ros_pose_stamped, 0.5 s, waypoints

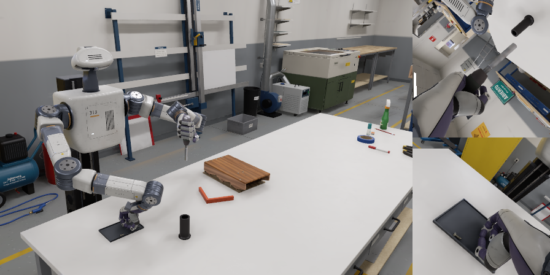R 514 -154 -3, -4 -8 -100, -99 -9 5, 0, tips 17 41 104, 19 54 106, 7 45 63, -10 43 56, -22 42 51. L 621 138 347, 98 17 -9, -15 97 19, 0, tips 35 -64 103, 20 -39 66, 5 -37 66, -9 -31 64, -22 -30 63. Base. Camera 1545 -863 815, -63 71 -33, 74 67 3
right_pose: {position: {x: 0.5137, y: -0.1543, z: -0.0033}, orientation: {x: 0.738, y: -0.673, z: 0.012, w: 0.046}}
right_gripper: {position: 0.0000}
right_thumb: {thumb_x: 0.0173, thumb_y: 0.0405, thumb_z: 0.1044}
right_index: {index_x: 0.0191, index_y: 0.0536, index_z: 0.1062}
right_middle: {middle_x: 0.0066, middle_y: 0.0449, middle_z: 0.0625}
right_ring: {ring_x: -0.0099, ring_y: 0.0430, ring_z: 0.0558}
right_little: {little_x: -0.0216, little_y: 0.0418, little_z: 0.0507}
left_pose: {position: {x: 0.6212, y: 0.1383, z: 0.3471}, orientation: {x: 0.005, y: 0.737, z: 0.122, w: 0.665}}
left_gripper: {position: 0.0000}
left_thumb: {thumb_x: 0.0345, thumb_y: -0.0644, thumb_z: 0.1026}
left_index: {index_x: 0.0202, index_y: -0.0392, index_z: 0.0658}
left_middle: {middle_x: 0.0055, middle_y: -0.0372, middle_z: 0.0664}
left_ring: {ring_x: -0.0093, ring_y: -0.0313, ring_z: 0.0642}
left_little: {little_x: -0.0215, little_y: -0.0296, little_z: 0.0630}
base: {forward: 0.0000, left: 0.0000, turn_left: 0.000}

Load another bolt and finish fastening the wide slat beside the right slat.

right_pose: {position: {x: 0.5131, y: -0.1557, z: 0.0013}, orientation: {x: 0.738, y: -0.673, z: 0.016, w: 0.047}}
right_thumb: {thumb_x: 0.0185, thumb_y: 0.0425, thumb_z: 0.1043}
right_index: {index_x: 0.0196, index_y: 0.0504, index_z: 0.1048}
right_middle: {middle_x: 0.0066, middle_y: 0.0450, middle_z: 0.0625}
right_ring: {ring_x: -0.0100, ring_y: 0.0433, ring_z: 0.0556}
right_little: {little_x: -0.0212, little_y: 0.0418, little_z: 0.0506}
left_pose: {position: {x: 0.6225, y: 0.1258, z: 0.3522}, orientation: {x: 0.008, y: 0.741, z: 0.113, w: 0.662}}
left_thumb: {thumb_x: 0.0344, thumb_y: -0.0658, thumb_z: 0.1022}
left_index: {index_x: 0.0202, index_y: -0.0452, index_z: 0.0588}
left_middle: {middle_x: 0.0052, middle_y: -0.0454, middle_z: 0.0601}
left_ring: {ring_x: -0.0110, ring_y: -0.0422, ring_z: 0.0553}
left_little: {little_x: -0.0226, little_y: -0.0415, little_z: 0.0480}
base: {forward: 0.0000, left: 0.0003, turn_left: -0.001}
